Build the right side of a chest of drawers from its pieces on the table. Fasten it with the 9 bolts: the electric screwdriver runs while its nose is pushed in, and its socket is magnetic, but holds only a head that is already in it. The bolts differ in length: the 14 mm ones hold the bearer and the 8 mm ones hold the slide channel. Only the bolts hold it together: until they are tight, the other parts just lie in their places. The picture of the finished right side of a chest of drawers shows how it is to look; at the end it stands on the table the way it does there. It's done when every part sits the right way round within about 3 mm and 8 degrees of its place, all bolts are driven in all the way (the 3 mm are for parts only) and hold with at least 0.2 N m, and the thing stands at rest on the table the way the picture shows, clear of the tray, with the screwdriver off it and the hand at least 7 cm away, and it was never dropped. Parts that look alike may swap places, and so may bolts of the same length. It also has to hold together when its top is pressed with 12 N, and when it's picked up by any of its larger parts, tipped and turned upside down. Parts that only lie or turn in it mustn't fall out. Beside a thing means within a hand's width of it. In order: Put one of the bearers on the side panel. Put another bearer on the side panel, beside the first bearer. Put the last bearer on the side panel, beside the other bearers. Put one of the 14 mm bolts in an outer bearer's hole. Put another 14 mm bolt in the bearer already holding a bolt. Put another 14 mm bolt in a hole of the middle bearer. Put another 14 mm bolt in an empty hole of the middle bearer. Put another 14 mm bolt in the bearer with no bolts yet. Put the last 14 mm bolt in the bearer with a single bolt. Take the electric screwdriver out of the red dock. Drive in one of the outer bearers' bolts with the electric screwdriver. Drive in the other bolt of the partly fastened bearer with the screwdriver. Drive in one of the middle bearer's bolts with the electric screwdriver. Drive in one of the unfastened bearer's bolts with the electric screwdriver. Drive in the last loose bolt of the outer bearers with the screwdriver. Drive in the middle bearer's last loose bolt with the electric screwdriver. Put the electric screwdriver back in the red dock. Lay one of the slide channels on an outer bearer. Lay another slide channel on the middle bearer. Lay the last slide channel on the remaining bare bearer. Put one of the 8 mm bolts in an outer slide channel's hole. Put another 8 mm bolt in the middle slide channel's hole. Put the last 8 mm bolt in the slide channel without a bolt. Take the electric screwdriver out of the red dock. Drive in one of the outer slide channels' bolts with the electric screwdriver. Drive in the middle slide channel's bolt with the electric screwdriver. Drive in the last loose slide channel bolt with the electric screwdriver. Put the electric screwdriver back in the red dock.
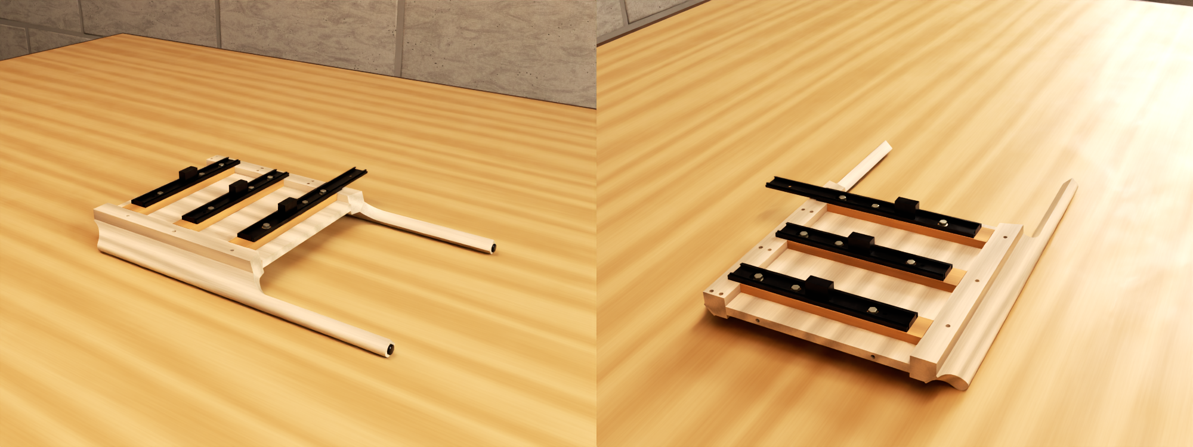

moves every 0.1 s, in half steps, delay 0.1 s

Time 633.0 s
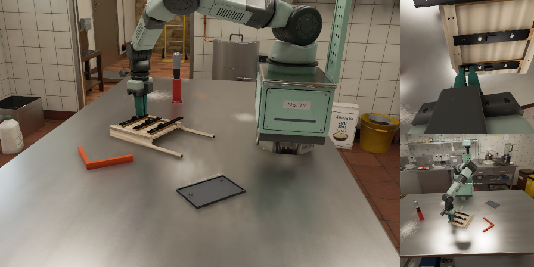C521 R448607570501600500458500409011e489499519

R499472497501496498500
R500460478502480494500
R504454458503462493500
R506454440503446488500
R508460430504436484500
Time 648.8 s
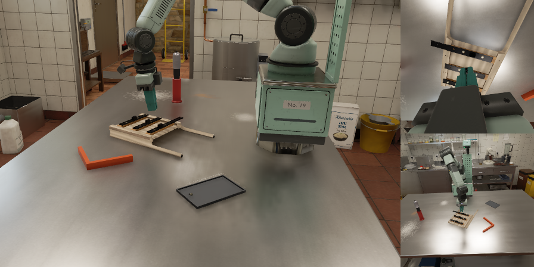C521 R462594547511599508493509401005e501472566

R497530557490476513500
R499520534494484509500
R500512517
hold
R499500502
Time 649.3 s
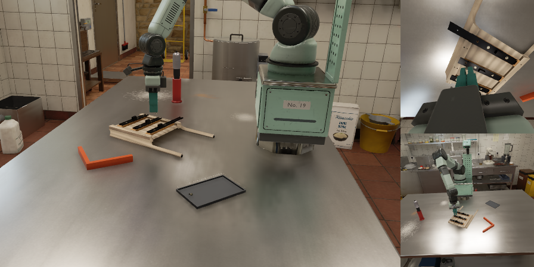C521 R461600560500600500512500401005e505475580

hold
hold
hold
hold
hold
hold
R500500500500498500500
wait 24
R500502500
R500506500
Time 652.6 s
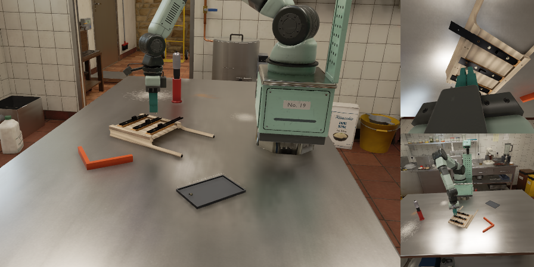C521 R461600561500600500513500401005e505475580

R500510500
R502510501
R502510501
R501510503
R501512503
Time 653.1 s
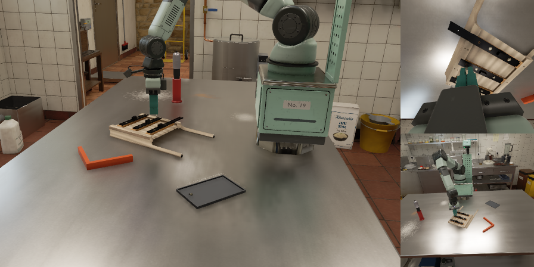C521 R461602561500600500513500401005e504477580

R500512500
R500512500
R500508500
R500506500
R500506500
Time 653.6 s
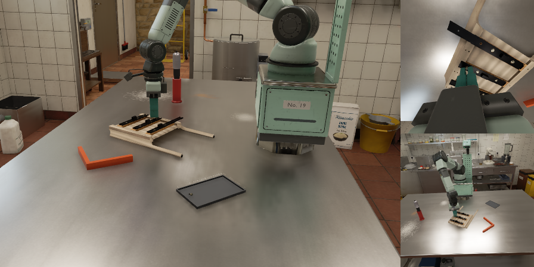C521 R461605561500600500513500401005e503479580

R500506500
R500504500
R500504500
R500506500
R501506498
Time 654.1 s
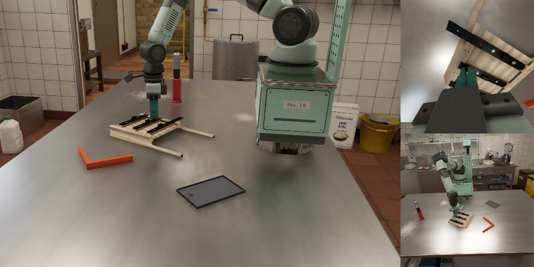C521 R461607561500600500513500401005e502479579

R501506498
R500500500500500500505
hold
hold
hold
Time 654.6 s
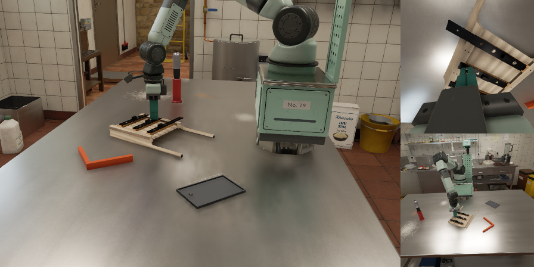C521 R461607561500600500513500401005e502480579

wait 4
R501502498
R503504499
R503504497
hold
hold
R503504499
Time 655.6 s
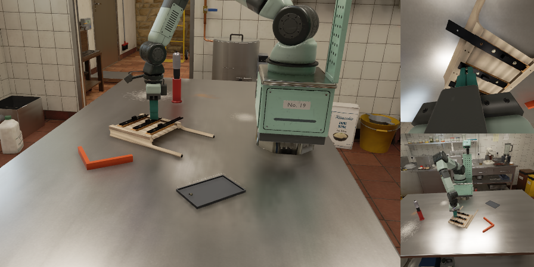C521 R461607561500600501513501401005e502479579

hold
R502504501
R500504500
R501504498
R499504497
hold
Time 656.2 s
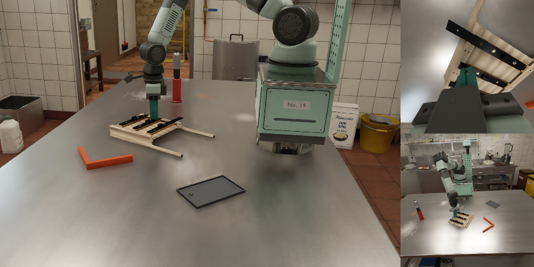C521 R461607561500600500512500401005e502480579

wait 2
R501504498
hold
R501504498499490502500
R501504498498478499500
R501504496498472499500
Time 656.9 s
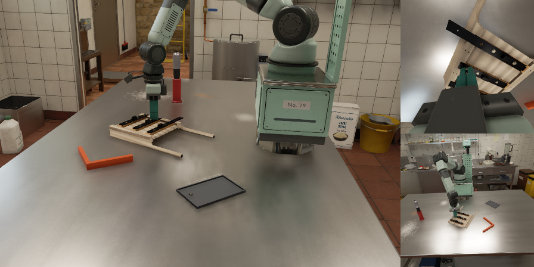C521 R461607561500600501515501401005e502480579

R501504496500474500500
R501504498500498500500
R500504500500524500500
R501504503500538500500
R501504503500540500500
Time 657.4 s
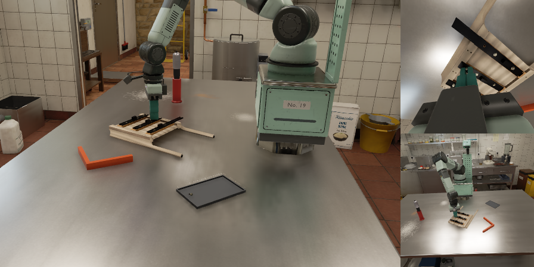C521 R461607561500600500522500402005e502480580

R501504503498542499500
R501504503500542500500
R502504501500540500500
R502504501500542500500
R504504501500542500500
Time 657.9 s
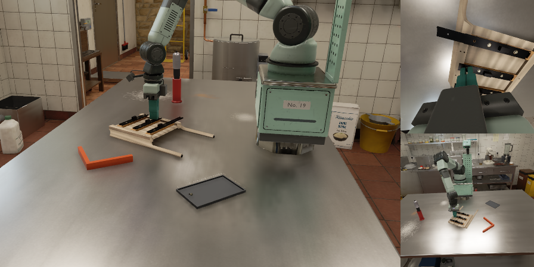C521 R461607561500600500485500401005e501479577

R504504501500540500500
R504504501500540500500
R504504501501542498500
R504504501501542498500
R504504501500540500500
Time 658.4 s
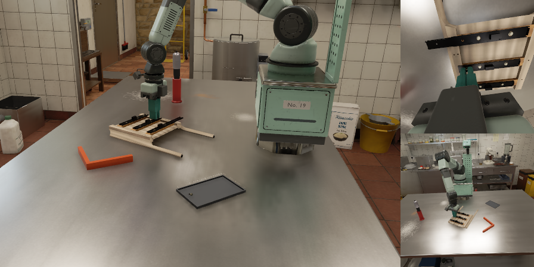C521 R461607562500600500450500413005e500477573

R504504501500528500500
hold
hold
hold
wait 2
R503504499499504497500
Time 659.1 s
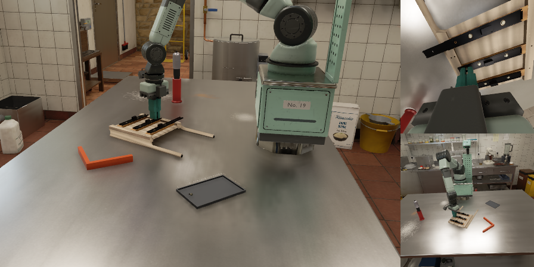C521 R462607562500600500434500424005e500477572

R504504501498520499500
R504502501500534500500
R506502502501540498500
R506504502501542498500
R504504500500542500500
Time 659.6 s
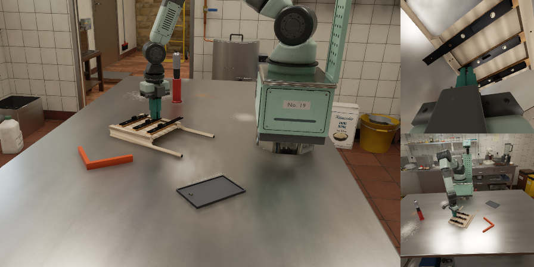C521 R462607563500600500418500442005e500476570

R506504500501540498500
R506504500501540498500
R506504500501542498500
R504504500500542500500
R504504500500540500500
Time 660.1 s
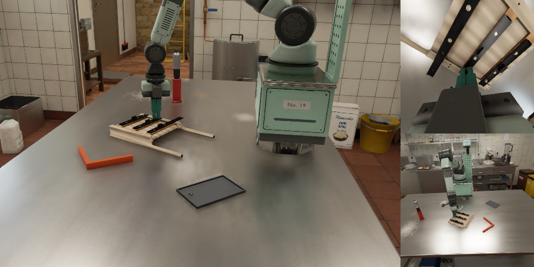C521 R463607563500600500403500476005e499475566

R504502500499540497500
R504502500499540497500
R504502500500542500500
R504502500500542500500
R505502498501540498500
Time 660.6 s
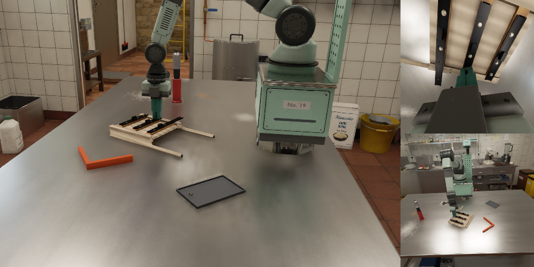C521 R464607563500600500401500513005e499474564

R505502498501540498500
R505502498500542500500
R505502498500542500500
R504502495501540498500
R504502495499540497500
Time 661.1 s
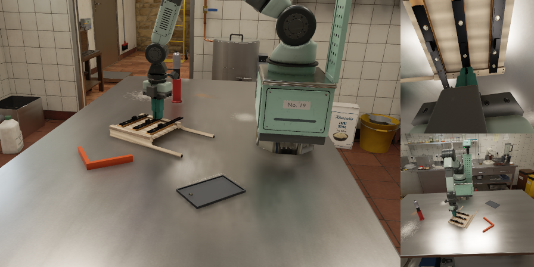C521 R464607563500600500413500549005e498474560

R506502496498540499500
R505502498498540499500
R503504497500542500500
R503504497501542498500
R503504497501540498500
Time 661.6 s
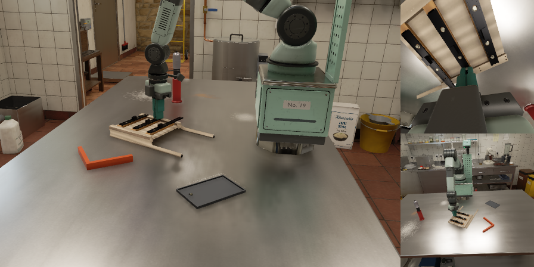C521 R465607562500600500437500577005e498474557

R503504497498540499500e495504481
R503504497498540499500
R503504497501540498500
R503504497501540498500
R503504497500540500500
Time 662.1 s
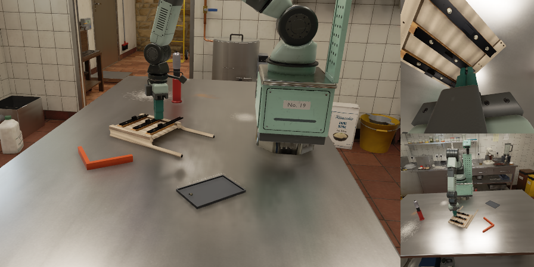C521 R465607562500600500469500595005e497474552

R503504497500540500500
R501502496501542498500
R501504496499542497500
R503504497498540499500
R503504497500540500500
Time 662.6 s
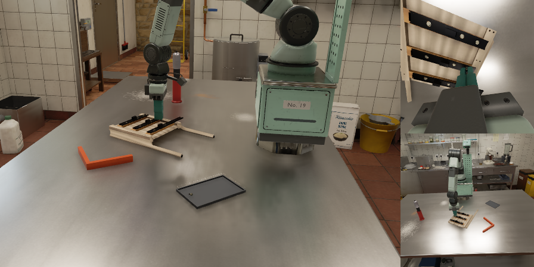C521 R465607561500600500506500600005e496474548

R501504496501540498500
R501504496501540498500
R501504496498540499500
R501504496498542499500
R501504496501542498500
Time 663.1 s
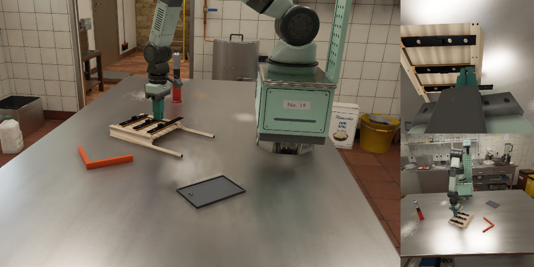C521 R465607560499600499541501591005e496474544

R501504496501540498500
R501504496498540499500
R501506496498540499500
R501506496501542498500
R501506498501542498500
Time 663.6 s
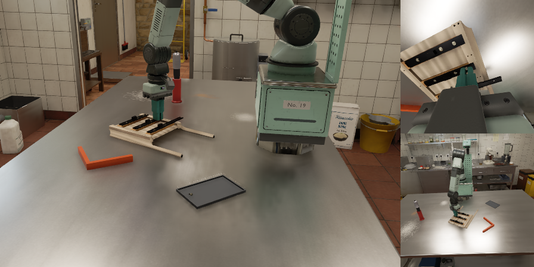C521 R465607560499600500569501572005e495475540

R501504498498540499500
R501504498498540499500
R501504498501540498500
R499504497501540498500
R499504497498542499500
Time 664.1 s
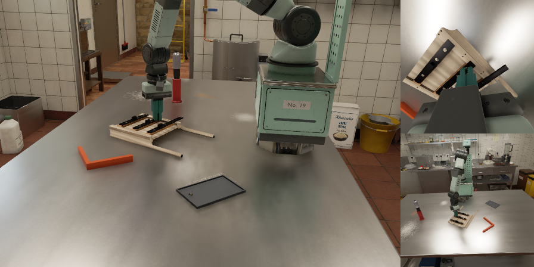C521 R464607559500600501592500539005e495476535

R498504499498542499500
R500504500500540500500
R500504500500540500500
R500504500501542498500
R500504500501542498500
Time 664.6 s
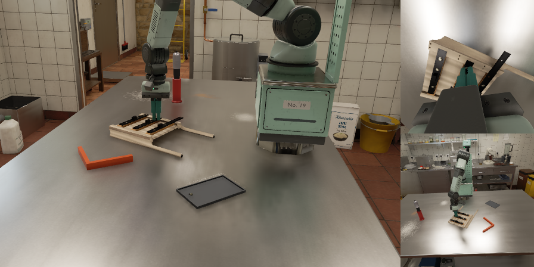C521 R463607559499600500600501503005e495478531

R500504500500542500500
R499504502498540499500
R499504502499540497500
R499504502501542498500
R499504502502542501500
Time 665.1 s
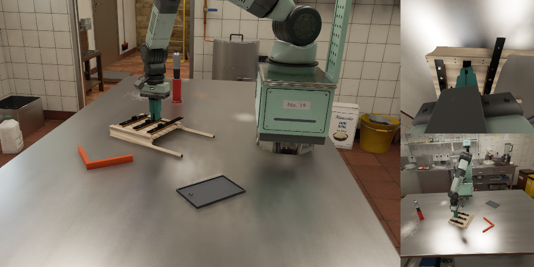C521 R463607559500600500594500466005e494480527

R499504502500542500500
R499504502500540500500
R499504502501540498500
R499502502501542498500
R501502503500542500500e498514482
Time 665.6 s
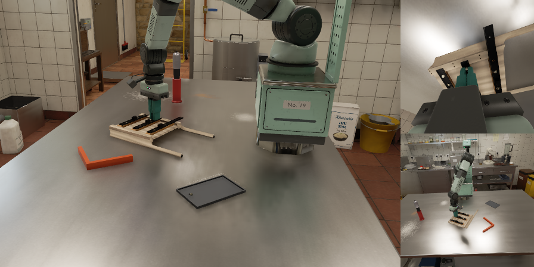C521 R462607560501600500575500434005e494482523

R501504503500542500500
R501504503500540500500
R502504501500540500500
R500504500500540500500
R500504500501542498500
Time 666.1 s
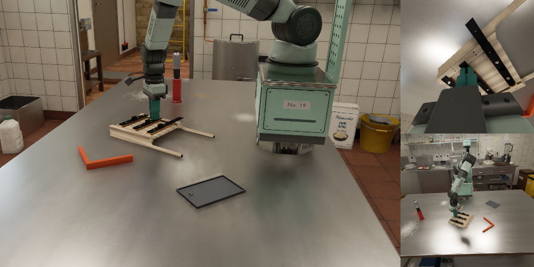C521 R462607561500600500546501411005e494485519

R500504500499542497500
R500504500498536499500
R500504500500520500500
hold
R501504498500500500500
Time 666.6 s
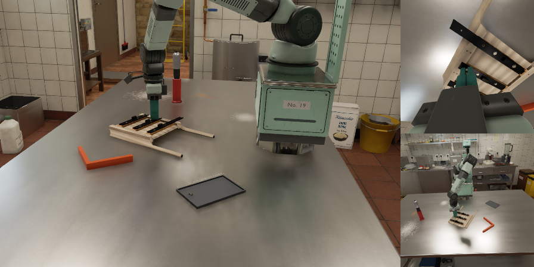C521 R462607561501600501519500402005e493487517

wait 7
R501502498
R501498498
R500496500
R500496500
hold
hold
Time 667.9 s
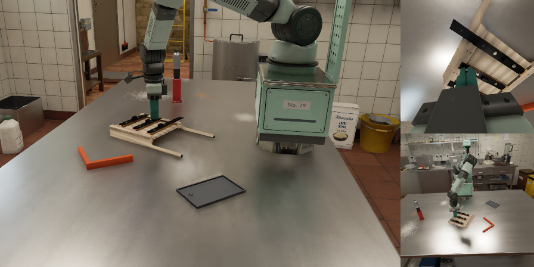C521 R462607561501600500519500402005e493487517

hold
hold
hold
hold
hold
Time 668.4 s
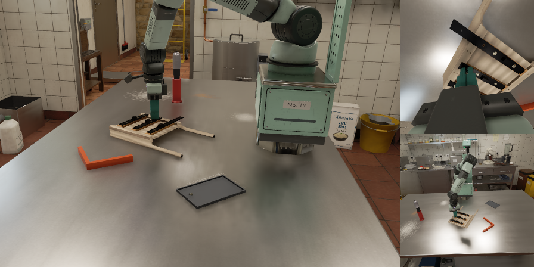C521 R462607561501600500519500402005e493487517

hold
hold
hold
hold
hold
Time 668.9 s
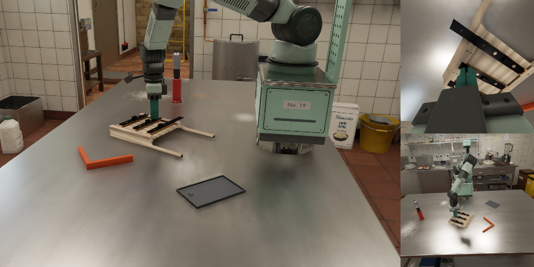C521 R462607561501600500519500402005e493487517

hold
hold
hold
hold
hold
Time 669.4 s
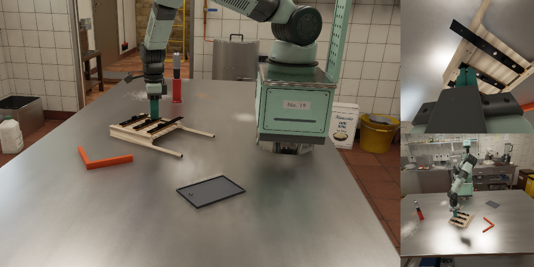C521 R462607561501600500519500402005e493487517

hold
hold
hold
hold
hold
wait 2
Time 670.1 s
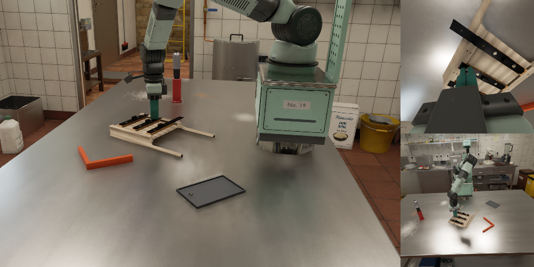C521 R462607561501600500519500402005e493487517

hold
hold
hold
hold
hold
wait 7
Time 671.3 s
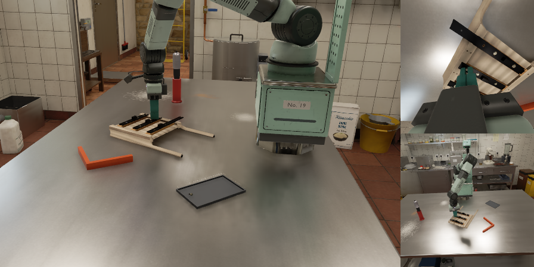C521 R462607561501600500519500402005e493487517

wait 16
R500500500
R500502500500500500514
R500502500500500500506
hold
R500500500500500500495
R500500500500500500496
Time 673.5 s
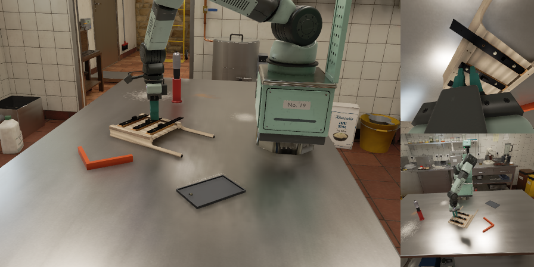C521 R462607561501600500519500402011e493487517

hold
R502496501
R502482501
R501468492503492499500
R501454475505472498500
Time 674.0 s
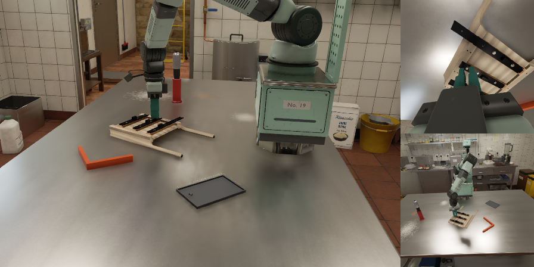C521 R462604561501600500520500402011e494486517

R504450457510450495500
R505456444513436494500e543470435
R506464436514430491500
R508472436515428489500
R511476433515426489500
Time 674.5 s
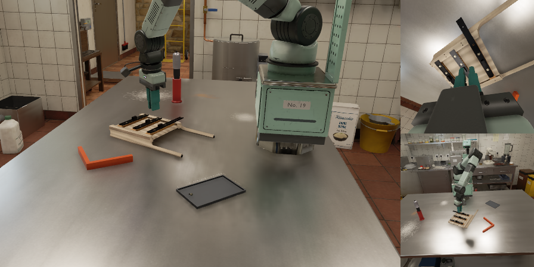C521 R463593548503599512566507425011e503478504

R514482437515428489500
R514482437514426486500
R512484438515428484500
R512488438515430484500
R513490441516430482500
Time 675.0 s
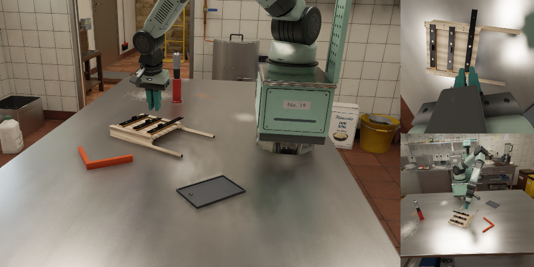C521 R466588531502596527599503484011e516474490

R516492444516430481500
R519494441517428479500
R521496442517430479525
R522496444520430478500
R521496446520430476500
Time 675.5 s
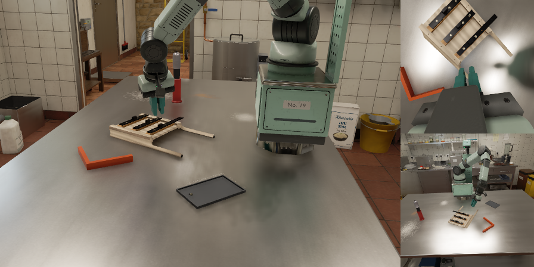C521 R471586516496591541588483545016e527475479

R521496446520432476500
R521498448521434474500
R519502445522432472500
R519504447524432471500
R520504450524434471500
